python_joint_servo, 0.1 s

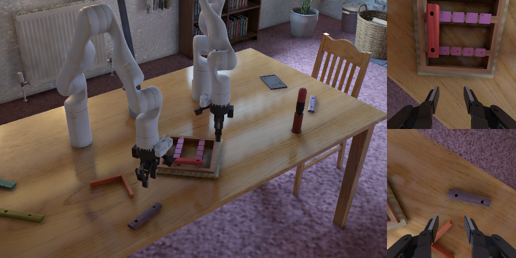R joints 4 38 1 87 -1 55 26, 573 -301 128, 0 0 -100, 48 -88 0, 48. L joints 34 38 4 85 -3 57 102, 512 58 139, 1 0 -100, -75 66 -1, 46. Camera 1622 -916 1126, -66 51 -55, 60 80 2
right.servo_j([0.068, 0.662, 0.023, 1.525, -0.017, 0.961, 0.461])
right.gripper.move(0.048)
left.servo_j([0.585, 0.664, 0.072, 1.478, -0.048, 0.992, 1.788])
left.gripper.move(0.046)

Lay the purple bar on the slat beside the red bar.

right.servo_j([0.116, 0.668, 0.085, 1.529, -0.068, 0.944, 0.246])
left.servo_j([0.528, 0.570, 0.091, 1.553, -0.053, 1.009, 1.783])
